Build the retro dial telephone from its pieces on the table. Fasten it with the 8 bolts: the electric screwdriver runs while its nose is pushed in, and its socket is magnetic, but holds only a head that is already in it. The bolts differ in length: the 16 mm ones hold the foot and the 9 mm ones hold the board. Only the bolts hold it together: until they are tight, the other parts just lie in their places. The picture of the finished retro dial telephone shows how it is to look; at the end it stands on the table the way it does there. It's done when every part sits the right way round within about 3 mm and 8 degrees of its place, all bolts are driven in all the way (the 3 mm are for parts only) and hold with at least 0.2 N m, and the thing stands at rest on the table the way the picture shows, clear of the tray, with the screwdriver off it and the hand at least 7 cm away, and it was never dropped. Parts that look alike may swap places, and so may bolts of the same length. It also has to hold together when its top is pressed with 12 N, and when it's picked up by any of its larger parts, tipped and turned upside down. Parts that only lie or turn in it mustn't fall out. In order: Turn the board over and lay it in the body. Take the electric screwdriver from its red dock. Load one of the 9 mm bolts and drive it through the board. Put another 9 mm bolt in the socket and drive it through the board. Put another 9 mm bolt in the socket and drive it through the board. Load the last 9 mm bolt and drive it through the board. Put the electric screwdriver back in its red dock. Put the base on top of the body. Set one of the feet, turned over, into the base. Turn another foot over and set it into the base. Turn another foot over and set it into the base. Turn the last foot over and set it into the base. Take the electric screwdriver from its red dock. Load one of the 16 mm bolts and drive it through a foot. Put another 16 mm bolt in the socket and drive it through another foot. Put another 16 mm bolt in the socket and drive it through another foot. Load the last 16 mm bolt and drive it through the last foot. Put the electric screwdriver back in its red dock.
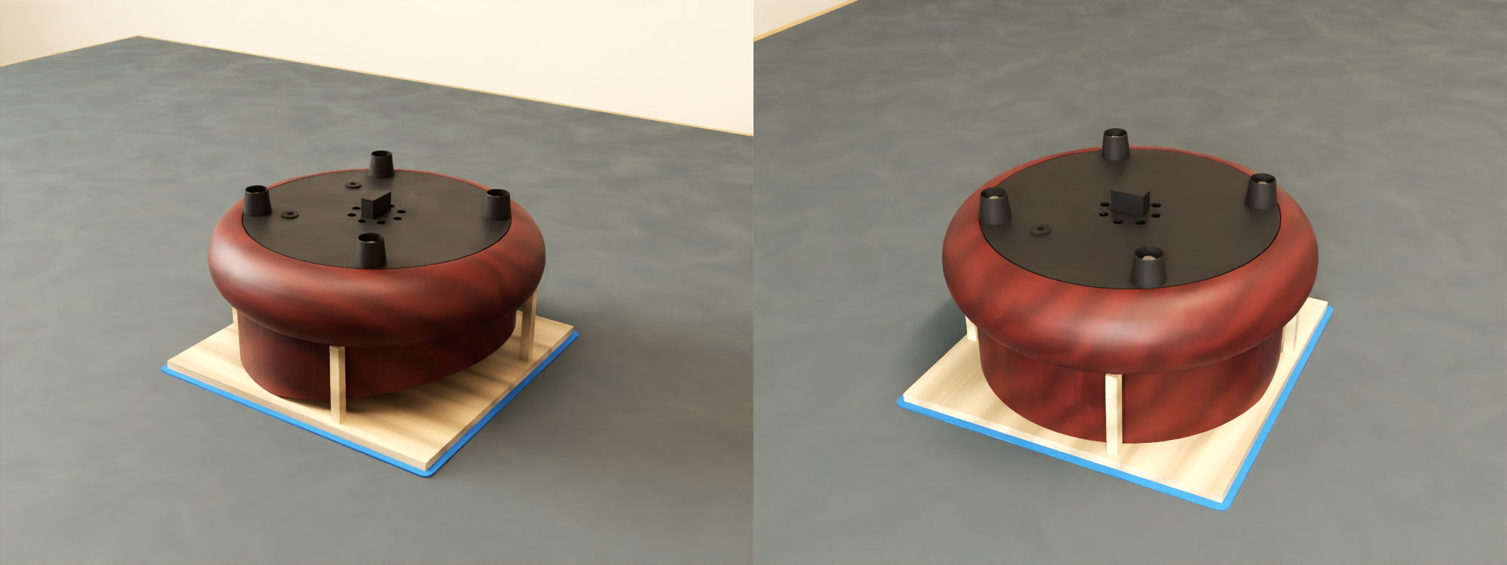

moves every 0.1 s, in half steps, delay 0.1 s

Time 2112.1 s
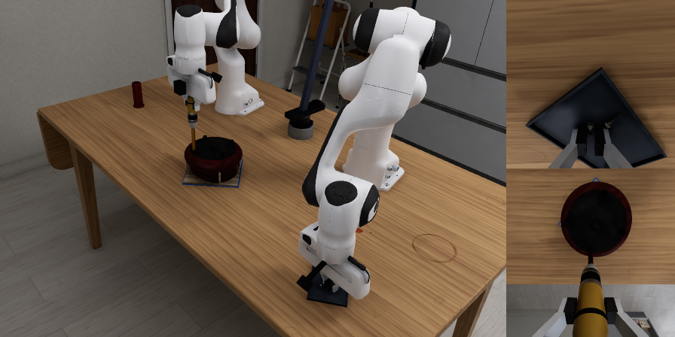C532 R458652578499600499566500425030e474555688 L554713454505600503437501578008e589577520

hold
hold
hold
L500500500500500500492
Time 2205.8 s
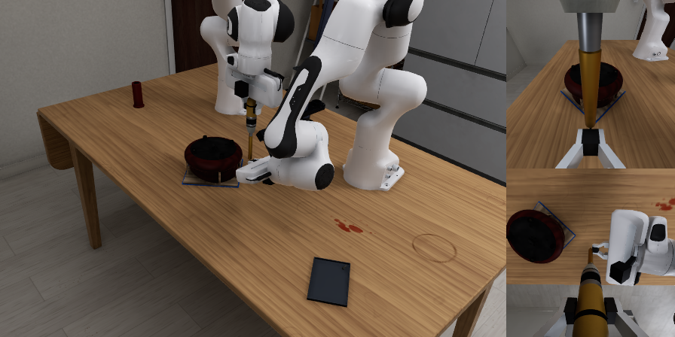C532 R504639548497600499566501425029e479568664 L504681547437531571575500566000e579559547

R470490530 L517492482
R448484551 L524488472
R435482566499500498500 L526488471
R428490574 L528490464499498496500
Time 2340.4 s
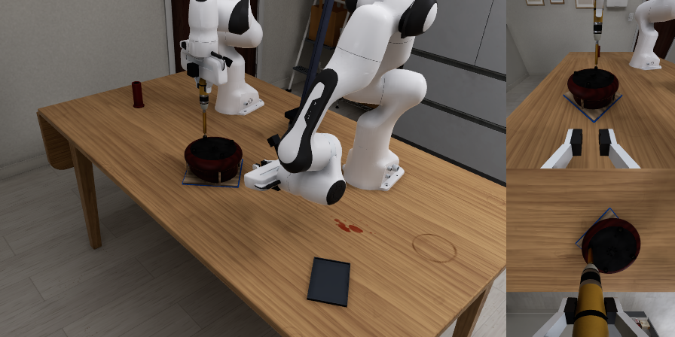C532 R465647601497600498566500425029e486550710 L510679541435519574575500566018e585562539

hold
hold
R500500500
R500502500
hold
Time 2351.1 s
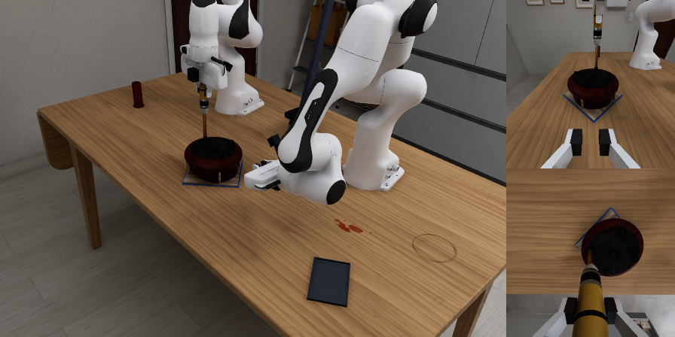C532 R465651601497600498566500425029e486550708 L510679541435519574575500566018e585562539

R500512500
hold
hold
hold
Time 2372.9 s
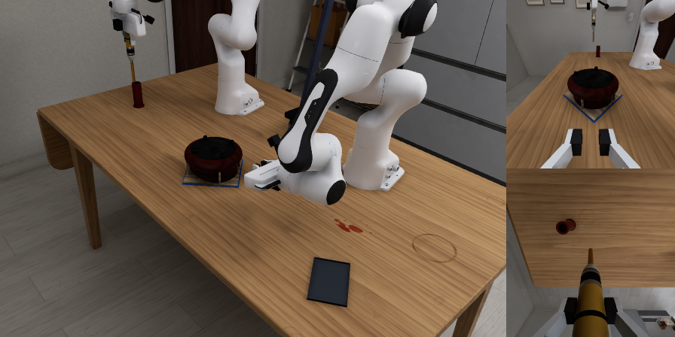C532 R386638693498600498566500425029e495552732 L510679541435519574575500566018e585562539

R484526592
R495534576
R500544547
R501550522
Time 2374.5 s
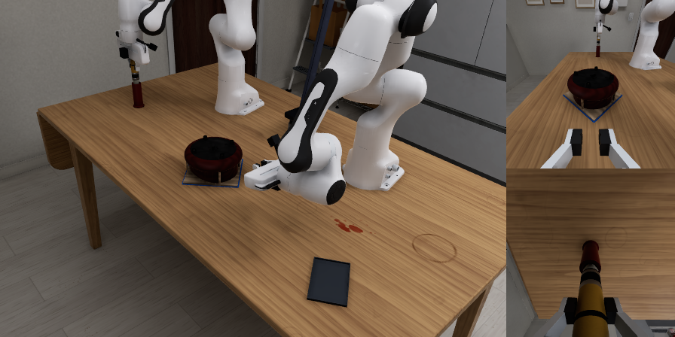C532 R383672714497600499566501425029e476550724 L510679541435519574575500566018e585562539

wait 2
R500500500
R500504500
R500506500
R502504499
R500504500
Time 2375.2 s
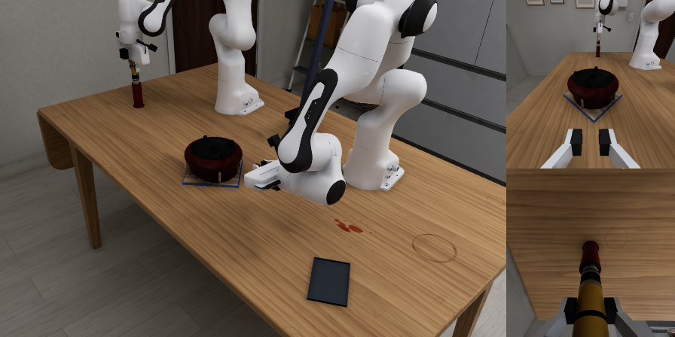C532 R383673715497600499566501425029e475550724 L510679541435519574575500566018e585562539

R500504500
R500506500
R500506497
R500498500
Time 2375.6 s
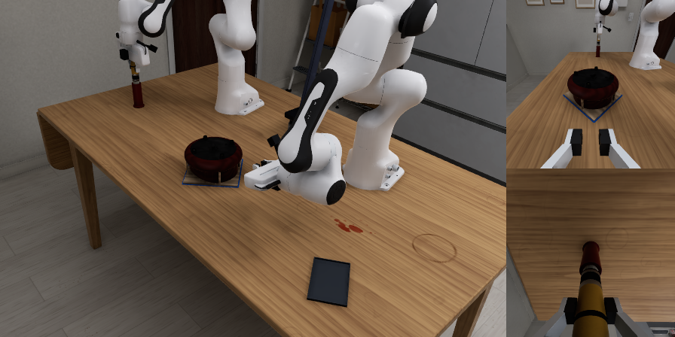C532 R383674715497600499566501425029e474550724 L510679541435519574575500566018e585562539

hold
R500498500
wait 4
R500500497500500500527
hold
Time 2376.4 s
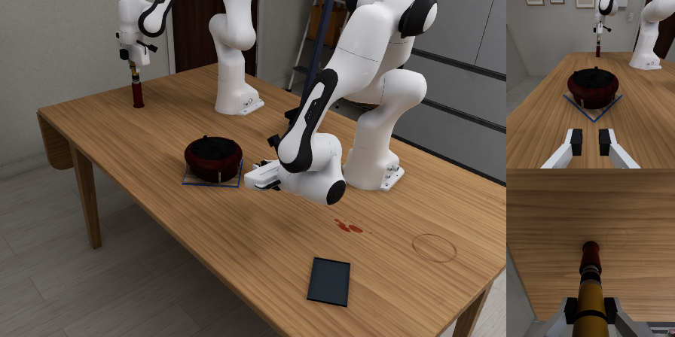C532 R383674715497600499566501425029e474550724 L510679541435519574575500566018e585562539

hold
hold
hold
hold
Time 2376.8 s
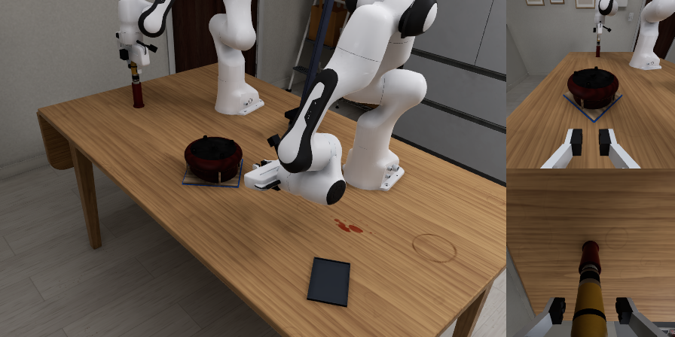C532 R383674714497600499566501425056e474550724 L510679541435519574575500566018e585562539

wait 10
R500492500
R500478500
R500468500
R498464501
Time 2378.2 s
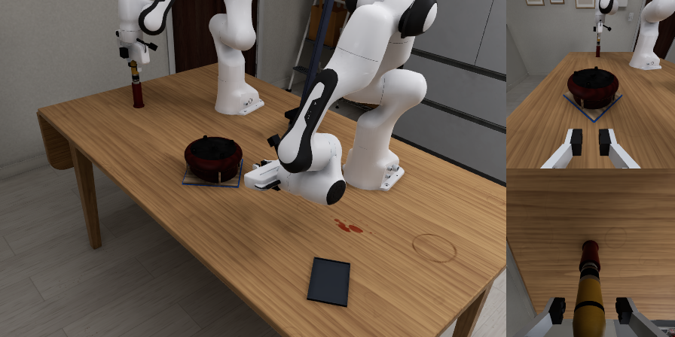C532 R383672714497600499566501425056e476550725 L510679541435519574575500566018e585562539

R500464500
R500464500
R501462502
R500460500
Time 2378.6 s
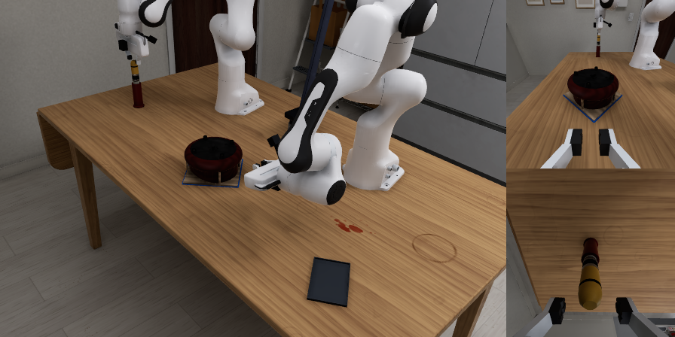C532 R383664714497600499566501425056e482550728 L510679541435519574575500566018e585562539

R498458501
R498458501
R500468500
hold
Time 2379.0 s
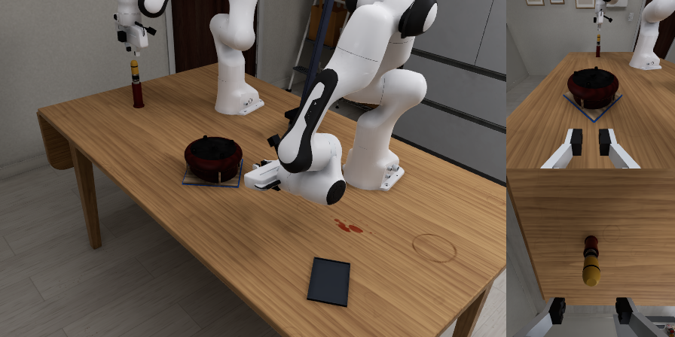C532 R383655715497600499566501425056e488551731 L510679541435519574575500566018e585562539

hold
hold
hold
hold
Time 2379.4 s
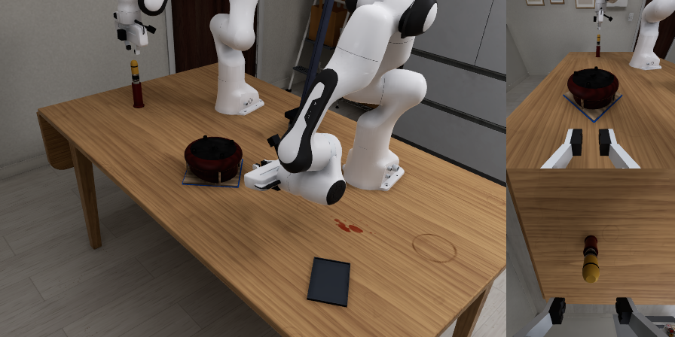C532 R383654715497600499566501425056e489551731 L510679541435519574575500566018e585562539

hold
hold
hold
hold
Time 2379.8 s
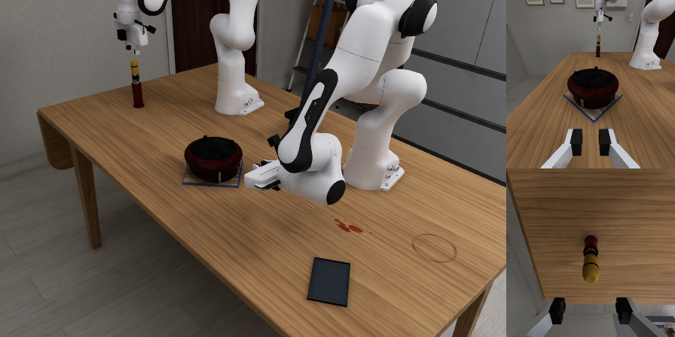C532 R383654715497600499566501425056e489551731 L510679541435519574575500566018e585562539

done
